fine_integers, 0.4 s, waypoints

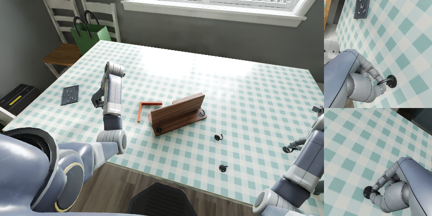R 463 -487 42, 16 22 -96, -7 -97 -23, 0, tips 15 36 124, 16 54 125, 6 44 73, -10 40 64, -21 39 58. L 438 418 42, -39 -17 -90, 5 -98 17, 0, tips 15 -38 124, 16 -56 125, 6 -44 73, -10 -41 65, -21 -39 59. Base. Head 15 53. Camera 105 19 622, 58 16 -80, 26 -97 0
46330,-48720,4200,-29040,1228,-2270,0,1479,3627,12389,1621,5450,12548,647,4388,7253,-1001,4025,6439,-2140,3914,5807,43839,41821,4202,29063,261,-5954,0,1501,-3811,12447,1605,-5589,12543,609,-4369,7294,-1026,-4068,6466,-2148,-3922,5864,0,0,0,2628,9264

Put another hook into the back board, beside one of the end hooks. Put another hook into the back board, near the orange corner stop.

46339,-48662,4530,-29040,1228,-2273,0,1489,3752,12347,1626,5313,12501,645,4382,7192,-1047,4027,6382,-2130,3908,5797,43843,41896,4467,29063,261,-5953,0,1501,-4190,12380,1614,-5205,12468,608,-4368,7134,-1027,-4035,6356,-2144,-3921,5733,-15,-21,-2,2622,9264
